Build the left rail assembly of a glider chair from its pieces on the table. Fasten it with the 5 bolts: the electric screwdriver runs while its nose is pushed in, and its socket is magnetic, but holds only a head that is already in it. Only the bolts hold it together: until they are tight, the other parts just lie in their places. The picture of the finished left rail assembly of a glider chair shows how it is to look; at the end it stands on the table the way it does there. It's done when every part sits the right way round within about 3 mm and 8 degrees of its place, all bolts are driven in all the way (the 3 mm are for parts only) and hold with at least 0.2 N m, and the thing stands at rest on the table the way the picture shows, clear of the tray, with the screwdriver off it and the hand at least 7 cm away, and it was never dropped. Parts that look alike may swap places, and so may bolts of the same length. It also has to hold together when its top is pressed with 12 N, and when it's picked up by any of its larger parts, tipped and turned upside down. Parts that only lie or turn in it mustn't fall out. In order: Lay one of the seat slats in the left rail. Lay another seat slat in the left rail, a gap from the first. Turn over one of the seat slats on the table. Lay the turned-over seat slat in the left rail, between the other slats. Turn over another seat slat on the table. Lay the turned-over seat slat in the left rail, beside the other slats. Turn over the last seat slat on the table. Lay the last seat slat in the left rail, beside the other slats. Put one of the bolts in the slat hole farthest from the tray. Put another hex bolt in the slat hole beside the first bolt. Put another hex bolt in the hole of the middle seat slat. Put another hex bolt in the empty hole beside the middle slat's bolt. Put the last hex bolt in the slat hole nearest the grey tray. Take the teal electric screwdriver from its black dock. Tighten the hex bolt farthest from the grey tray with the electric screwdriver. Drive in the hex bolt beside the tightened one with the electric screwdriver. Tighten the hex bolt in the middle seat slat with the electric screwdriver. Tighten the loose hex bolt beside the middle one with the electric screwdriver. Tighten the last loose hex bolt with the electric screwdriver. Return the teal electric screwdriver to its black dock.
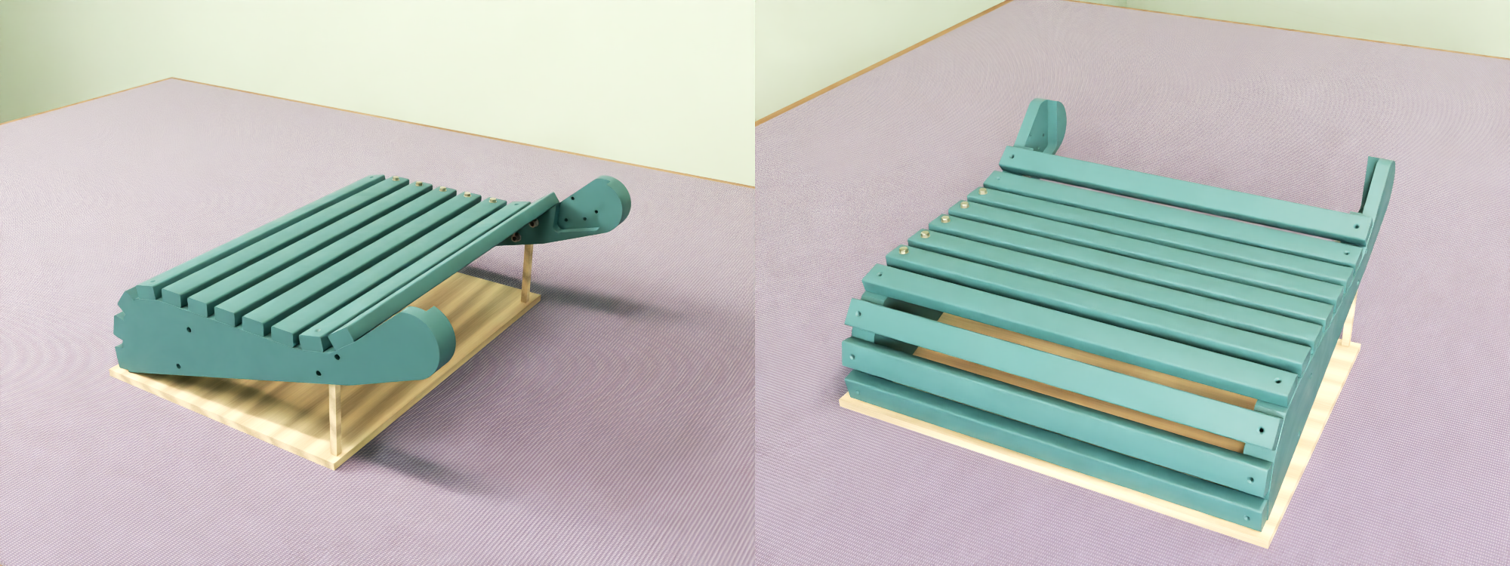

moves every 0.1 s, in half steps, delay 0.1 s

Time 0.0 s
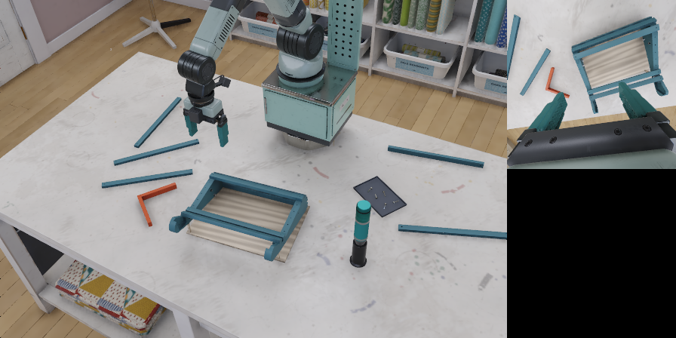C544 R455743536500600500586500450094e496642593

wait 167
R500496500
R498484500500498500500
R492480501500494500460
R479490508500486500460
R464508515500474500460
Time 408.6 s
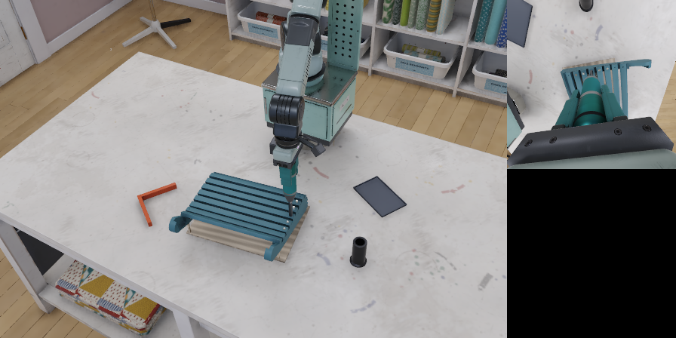C544 R510756507500600500462500407038e528651571

R500478502
R502470510
R501464518
R505470526
R509480529
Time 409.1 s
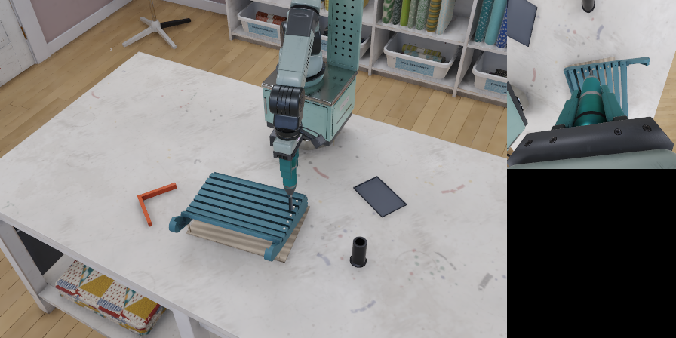C544 R510750510500600499462499407038e529647577

R512500520
R510516510
R507516503
hold
hold
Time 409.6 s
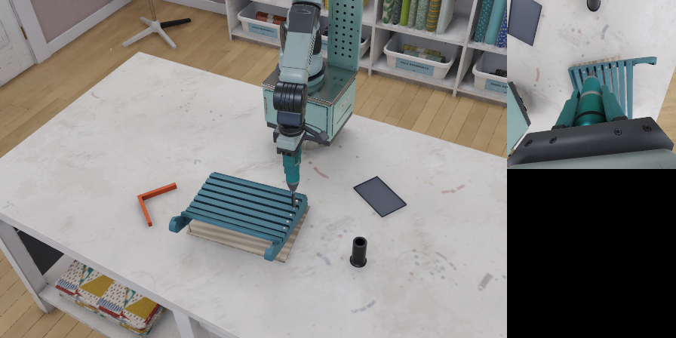C544 R513752513500600499462499407038e530646578

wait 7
R500498500
R500500500
R500502502
R500502502
R500502500
R500502500
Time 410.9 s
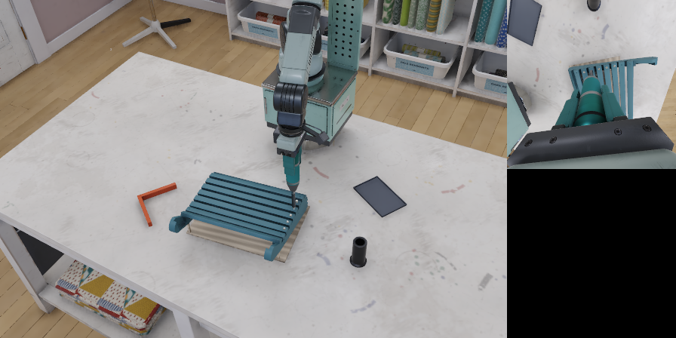C544 R513753513500600499462499407038e530647577

R500502500
R500498500
hold
hold
hold
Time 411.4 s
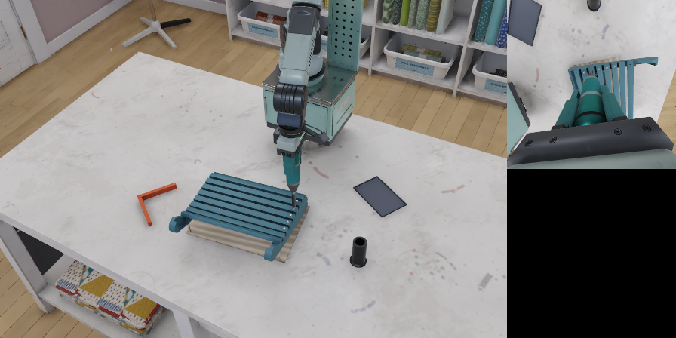C544 R513753513500600499462500407038e530647577

hold
hold
hold
hold
R500500500
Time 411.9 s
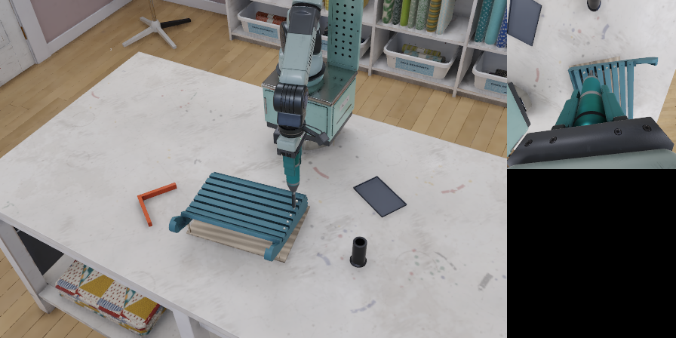C544 R513753513500600499462500407038e530647577

R500504500
hold
R500504500
R500504500
hold
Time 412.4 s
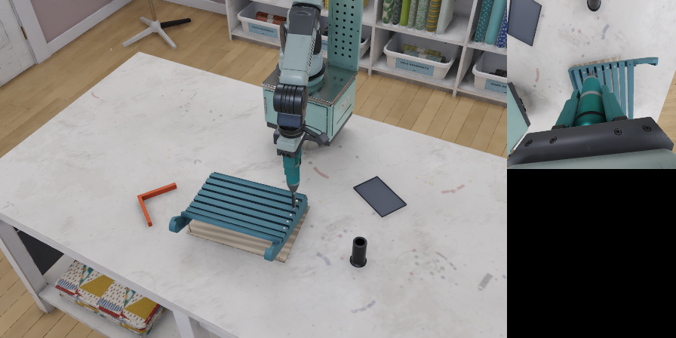C544 R513754513500600500462500407038e530647577

R500504500
R500506500
hold
hold
hold
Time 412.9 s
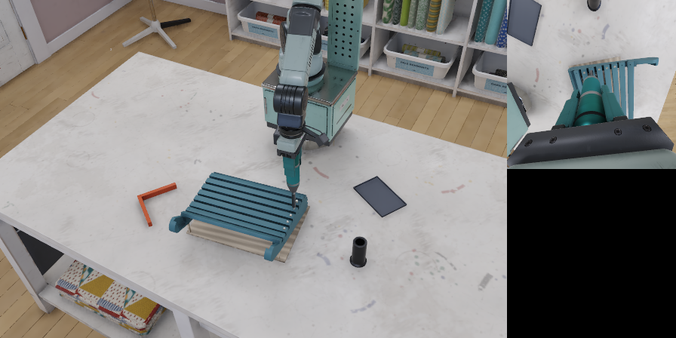C544 R513754513500600500462500407038e530647577

hold
hold
R500504500
hold
hold
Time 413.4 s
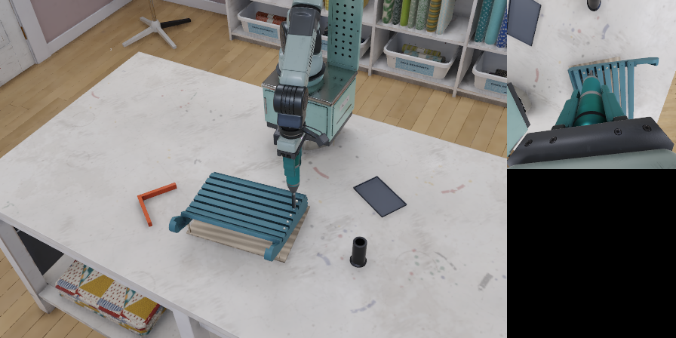C544 R513754513500600499462500407038e530647577

R500504500
hold
hold
hold
hold
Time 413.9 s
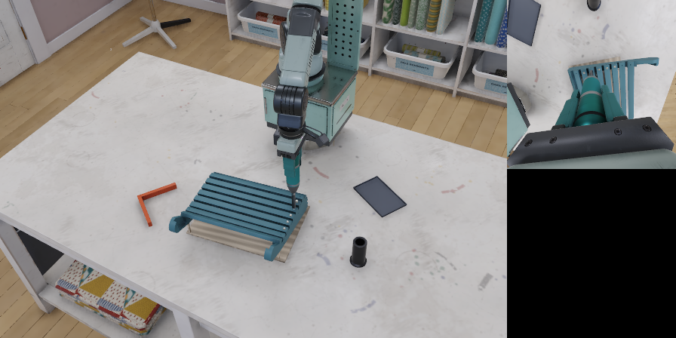C544 R513754513500600499462500407038e530647577

hold
hold
hold
R500504500
R500506500
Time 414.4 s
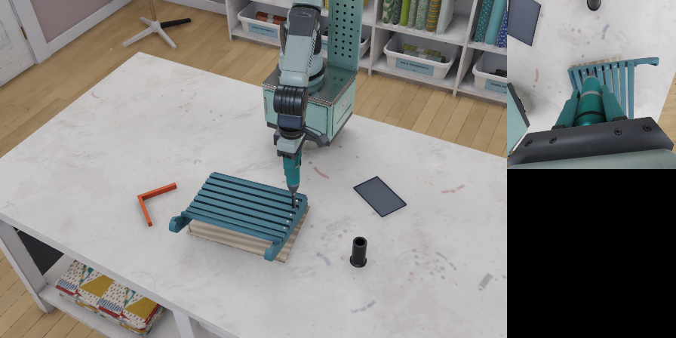C544 R513754513500600499462500407038e530647577

hold
R500506500
hold
R500506500
hold
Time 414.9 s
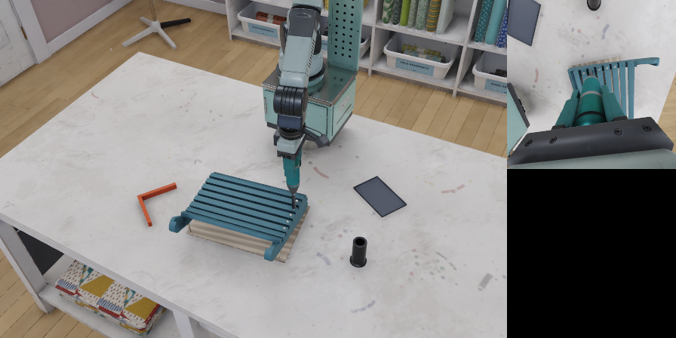C544 R513755513500600499462500407038e530647576

R500506500
hold
R500506500
hold
R500506500
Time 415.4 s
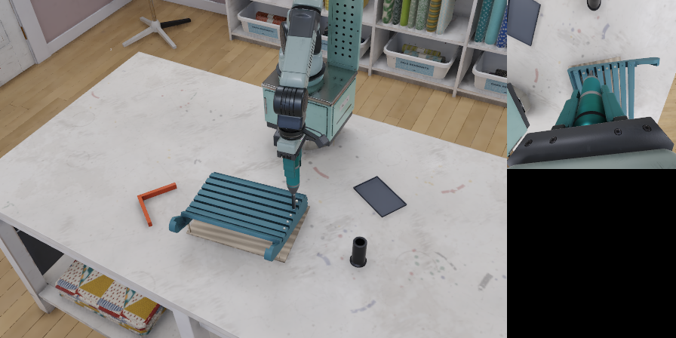C544 R513755513500600500462500407038e530647576

hold
R500506500
hold
R500506500
hold
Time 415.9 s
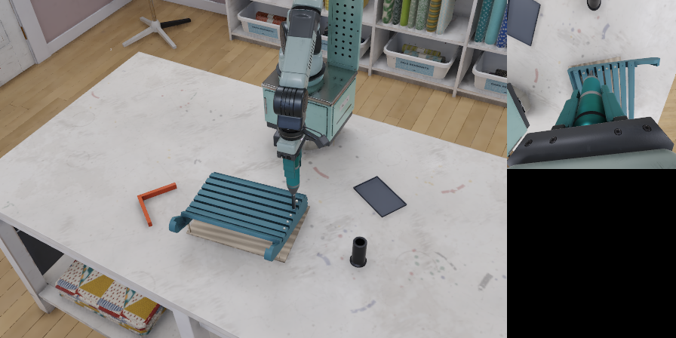C544 R513755513500600500462500407038e530648576

R500506500
hold
R500506500
hold
R500506500
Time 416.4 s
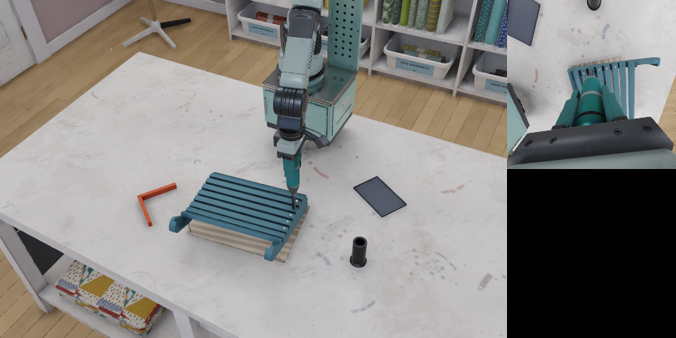C544 R513756513500600500462500407038e529648576

hold
R500506502
hold
R500506500
hold
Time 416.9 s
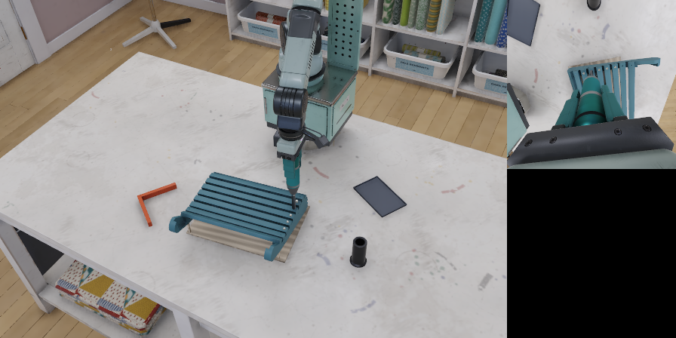C544 R513756513500600499462499407038e529648576

R500506500
hold
hold
R500506500
hold
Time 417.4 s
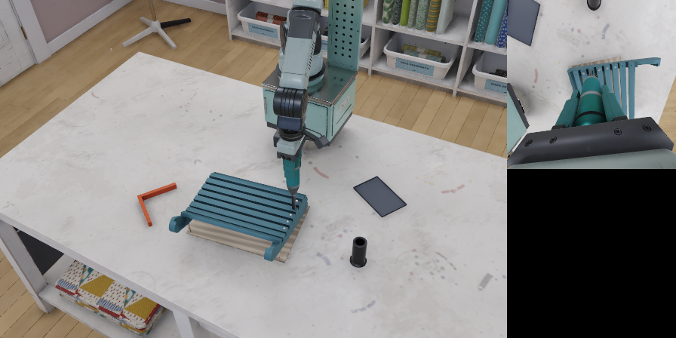C544 R513756513500600499462500407038e529648576

hold
hold
hold
R500506500
hold
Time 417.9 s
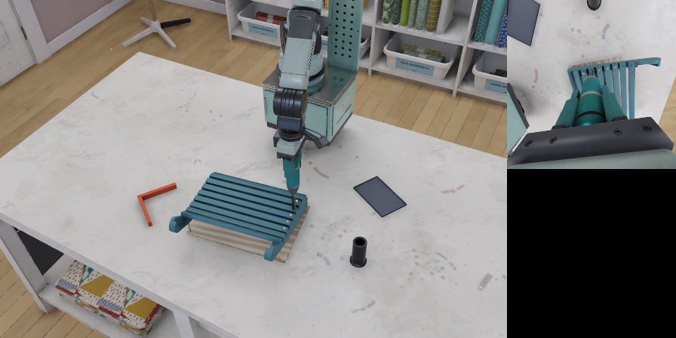C544 R513756513500600500462500407038e529648576

hold
R500506500
hold
hold
hold
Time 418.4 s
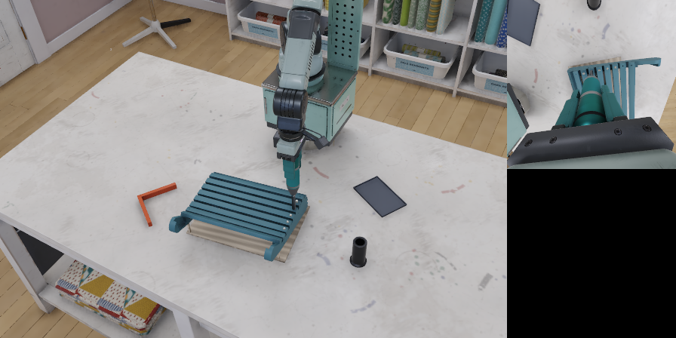C544 R513756513500600500462500407038e529648576

R500506502
hold
R500506500
R500506500
hold
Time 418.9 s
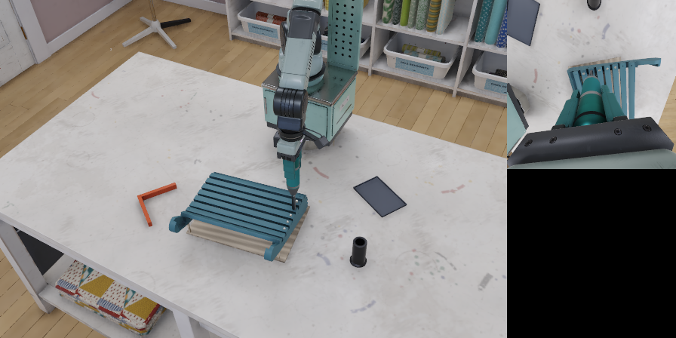C544 R513756513500600499462499407038e529648576

hold
hold
hold
hold
hold
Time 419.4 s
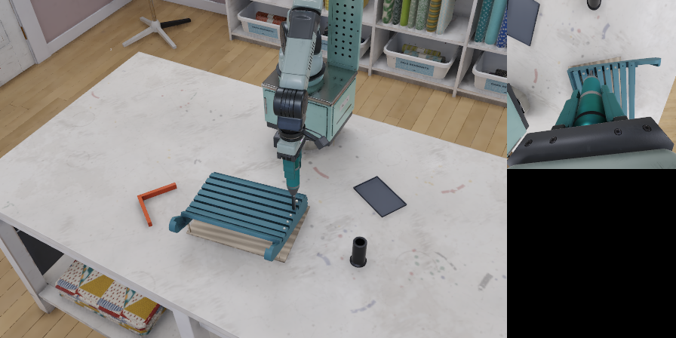C544 R513756513500600499462500407038e529648576

hold
hold
hold
hold
hold
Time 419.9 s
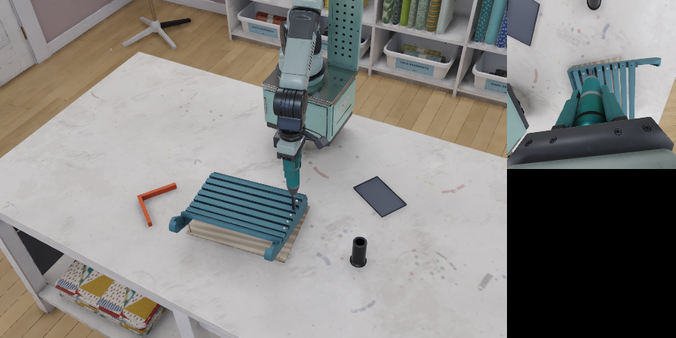C544 R513756513500600499462500407038e529648576

hold
hold
hold
hold
hold
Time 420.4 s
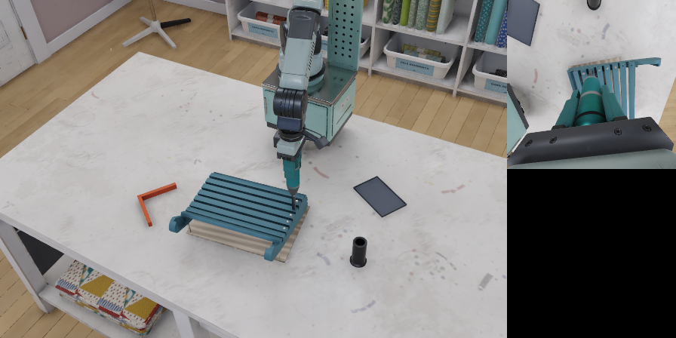C544 R513756513500600499462500407038e529648576

hold
hold
hold
hold
hold
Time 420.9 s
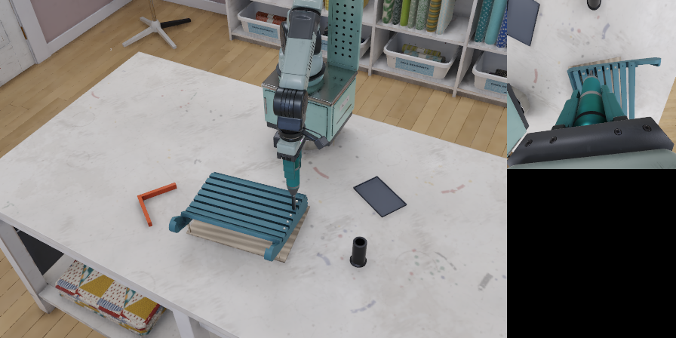C544 R513756513500600499462500407038e529648576

hold
hold
hold
hold
hold
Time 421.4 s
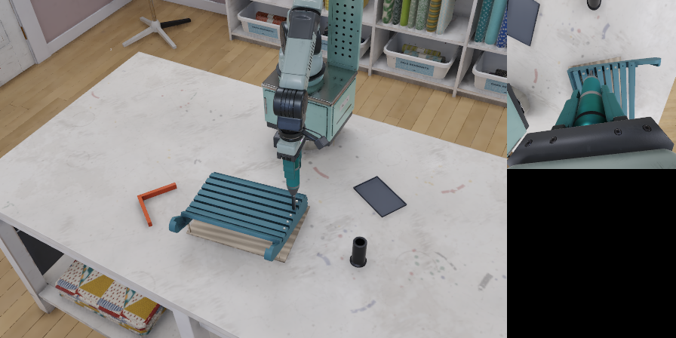C544 R513756513500600499462500407038e529648576

hold
hold
hold
hold
hold
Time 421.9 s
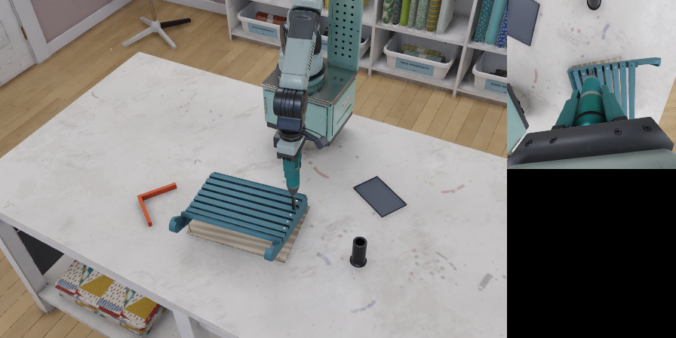C544 R513756513500600499462500407038e529648576

hold
hold
hold
hold
hold
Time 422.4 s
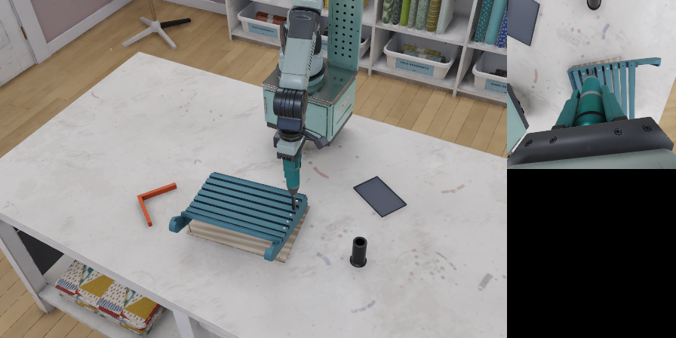C544 R513756513500600499462500407038e529648576

hold
hold
hold
hold
hold
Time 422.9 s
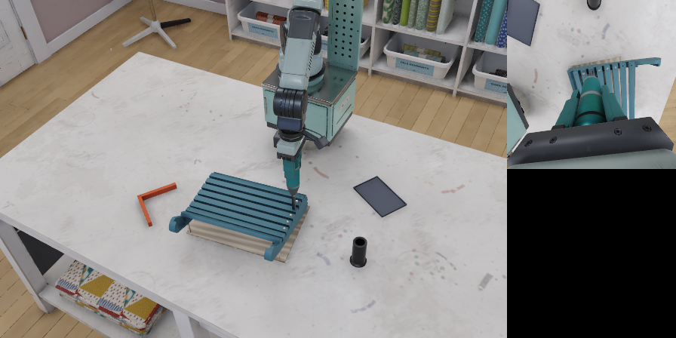C544 R513756513500600499462500407038e529648576

hold
hold
hold
hold
hold
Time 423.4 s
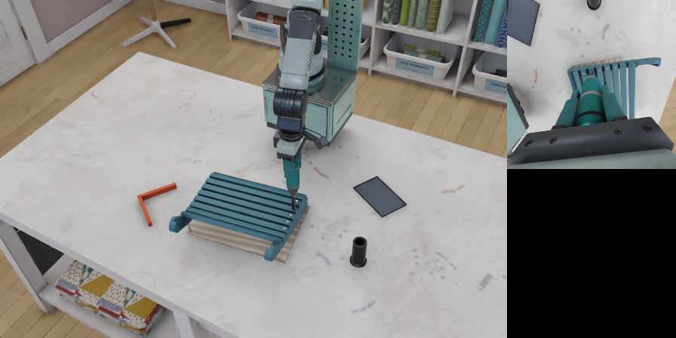C544 R513756513500600499462500407038e529648576

hold
hold
hold
hold
hold
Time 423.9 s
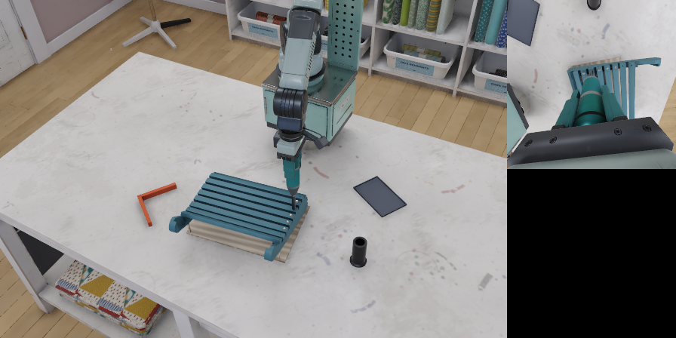C544 R513756513500600499462500407038e529648576

hold
hold
hold
hold
R500502500
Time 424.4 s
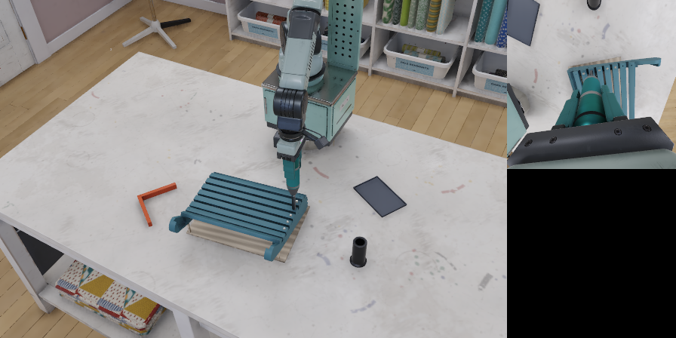C544 R513756513500600499462500407038e529648576

R500490500
R501476504
R502468512
R503464518
R507472525
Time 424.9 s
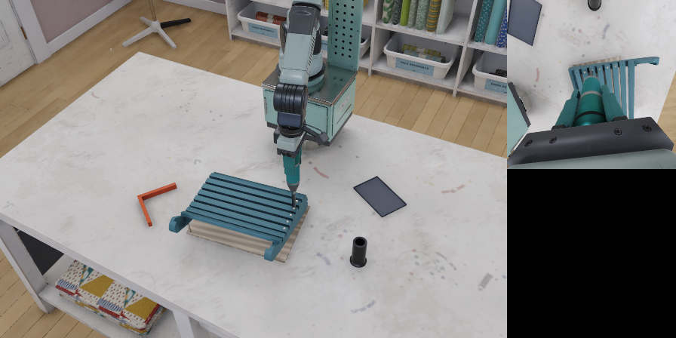C544 R513752514500600499462499407038e530645580

R511486527
R511504518
R509516506
R504512501
hold
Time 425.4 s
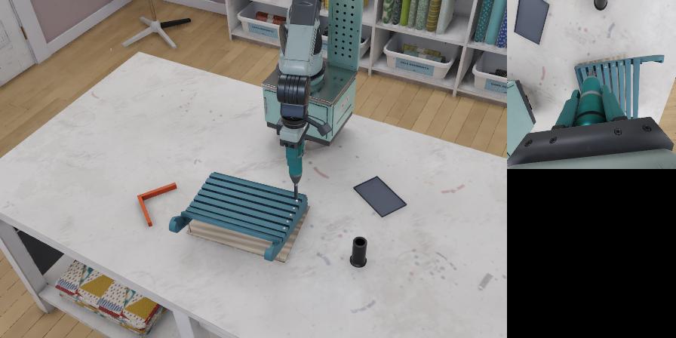C544 R515752519500600499462499407038e530644582

hold
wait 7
R500498500
R500500500
R500502500
R500502500
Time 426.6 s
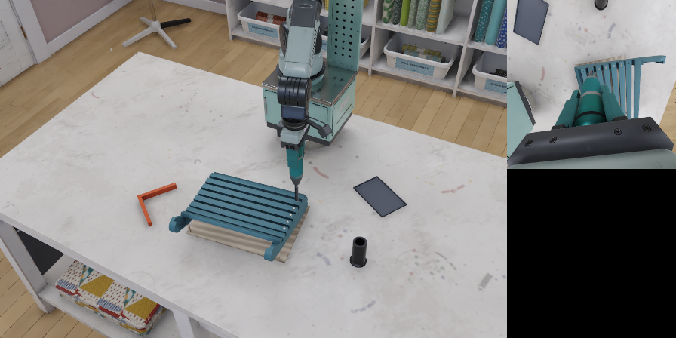C544 R515753519500600499462499407038e530644582

R500502500
R500502500
R500502500
R500502500
R500502498
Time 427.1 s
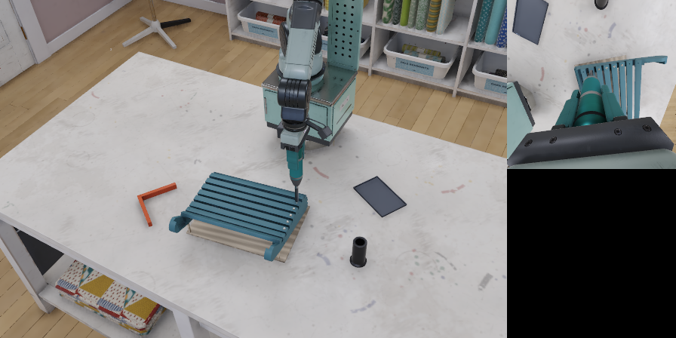C544 R515754519500600499462500407038e530644581

R500498500
hold
hold
hold
hold
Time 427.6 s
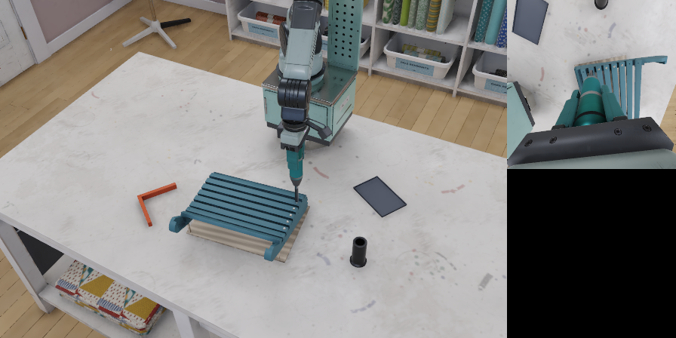C544 R515754519500600499462499407038e530644581

hold
hold
hold
R500500500
R500502502
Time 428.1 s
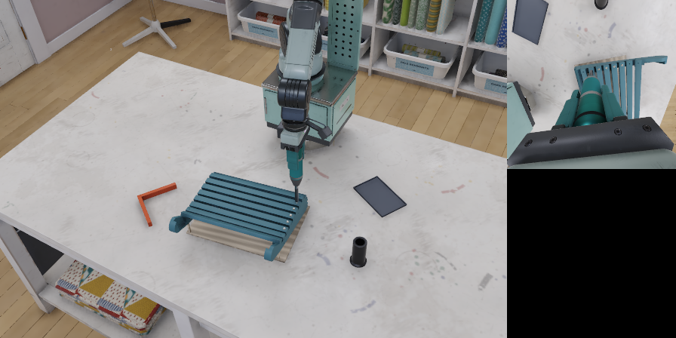C544 R515754519500600499462500407038e530644581

R500504502
hold
hold
R500504500
hold
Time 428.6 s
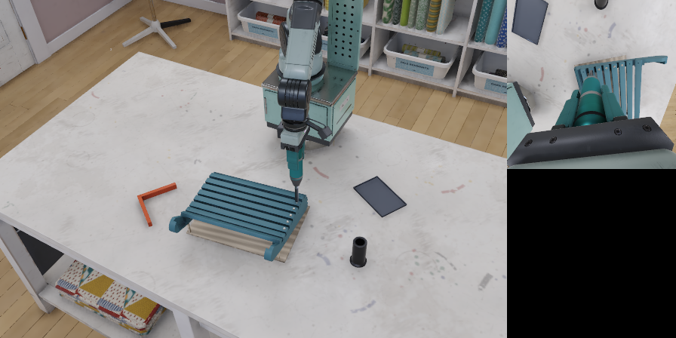C544 R515754519500600499462499407038e530644581

hold
R500504502
hold
hold
hold
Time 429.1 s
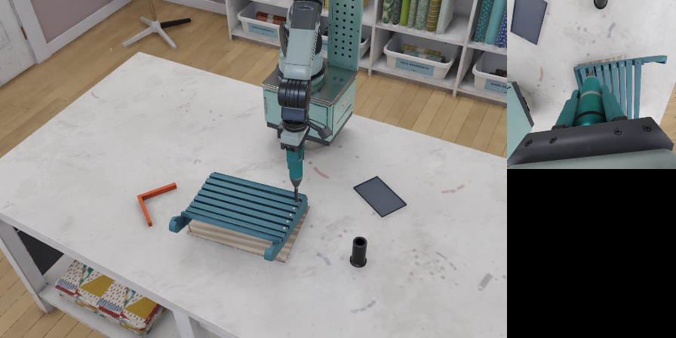C544 R515754519500600499462499407038e530644581

hold
hold
R502506502
hold
hold
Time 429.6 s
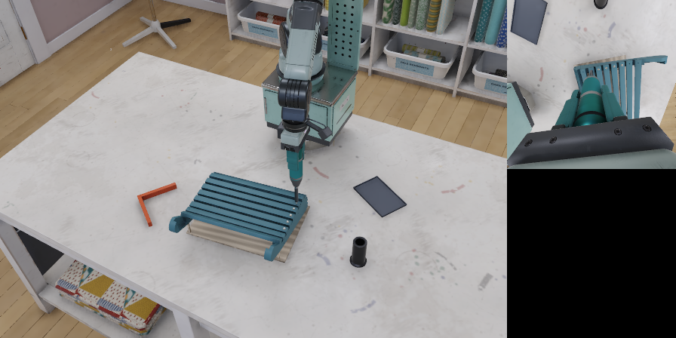C544 R515754519500600499462499407038e530644581

hold
R500504500
hold
hold
hold
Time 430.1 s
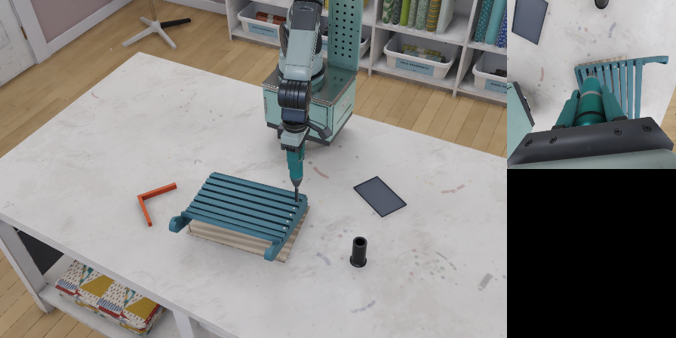C544 R515754519500600499462500407038e530644581

hold
hold
hold
R500504500
R500506500
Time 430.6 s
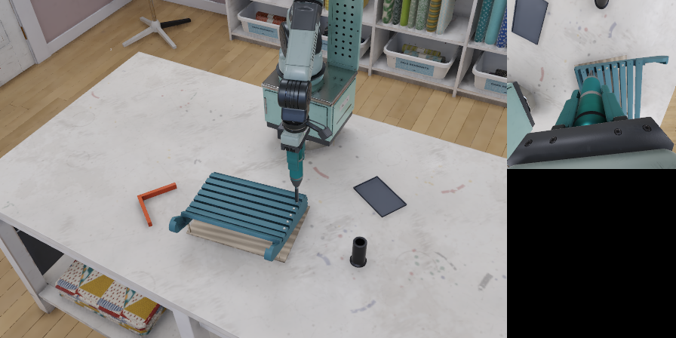C544 R515755519500600500462500407038e530644581

hold
hold
hold
R500506500
hold
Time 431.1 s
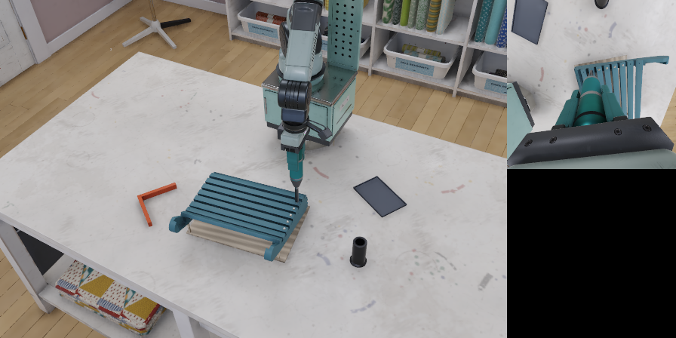C544 R515755519500600500462500407038e530644581

hold
hold
R500506500
hold
hold
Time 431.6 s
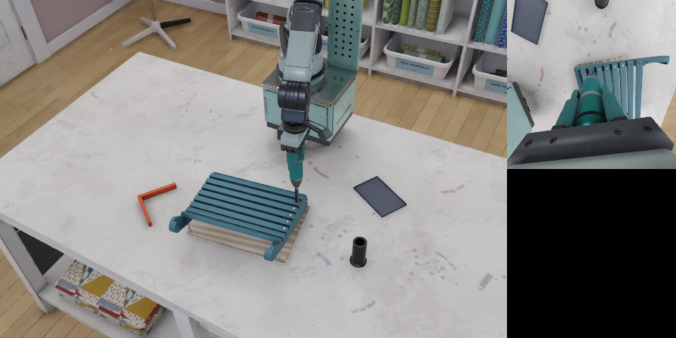C544 R515755519500600500462500407038e530645580

hold
hold
R500506500
hold
hold
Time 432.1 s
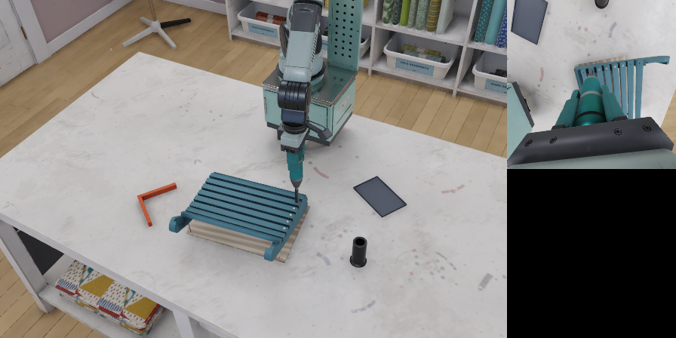C544 R515755519500600500462500407038e530645580

hold
hold
R500506500
hold
hold
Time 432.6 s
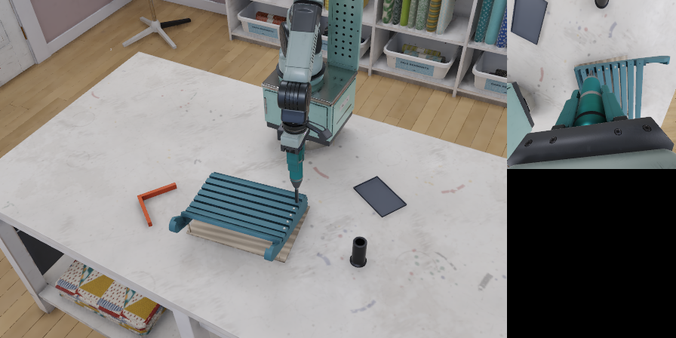C544 R515756519500600500462500407038e530645580

hold
R500506500
hold
hold
hold
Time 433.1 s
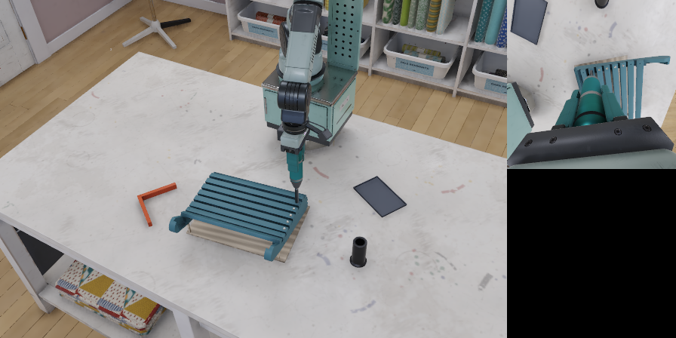C544 R515756519500600500462500407038e530645580

R500506500
hold
hold
hold
R500506500
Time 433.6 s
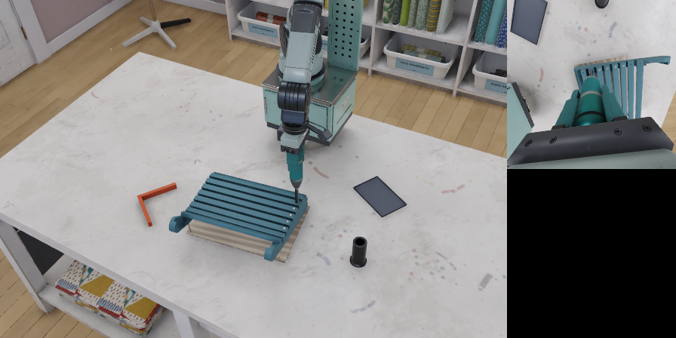C544 R515756519500600500462500407038e530645580

hold
hold
hold
R500506500
hold
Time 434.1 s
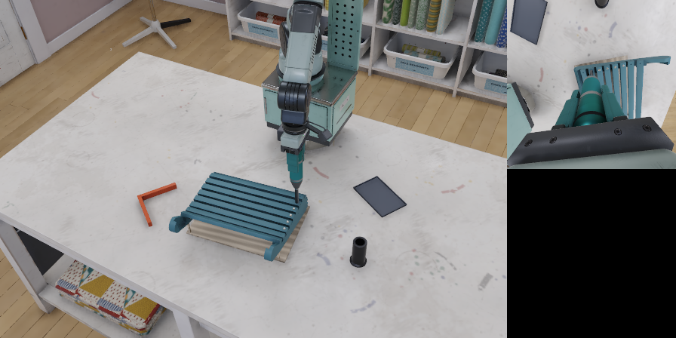C544 R515756519500600500462500407038e530645580

hold
hold
R500506500
hold
hold
